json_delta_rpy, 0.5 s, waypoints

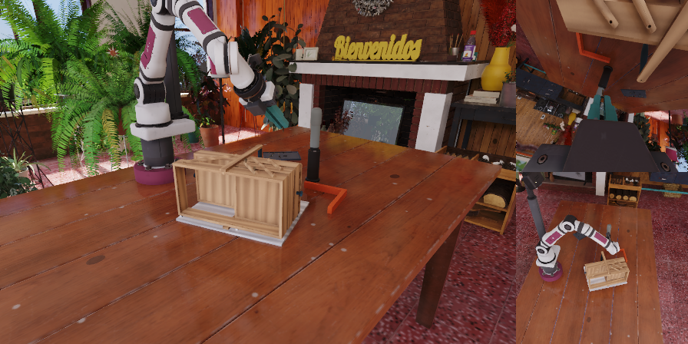R 427 145 225, -5 75 -66, -93 -27 -23, 6. Camera 954 -446 395, -67 65 -36, 69 72 -1

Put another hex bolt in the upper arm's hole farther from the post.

{"arm": {"position": {"x": 60.0, "y": -148.2, "z": -3.9}, "rotation": {"roll": 16.6, "pitch": 15.2, "yaw": -15.8}, "grip": 0.00}}
